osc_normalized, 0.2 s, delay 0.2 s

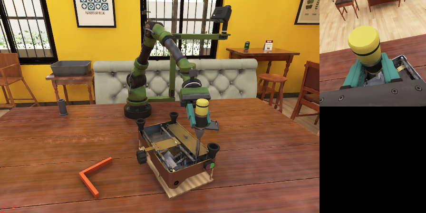R 564 193 239, 83 0 -55, 0 -100 -1, 37. Camera 1075 -6 535, -90 12 -42, 13 99 1

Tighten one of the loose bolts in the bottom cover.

[-0.002, -0.001, -0.010, 0.000, 0.000, 0.000, 0.41]
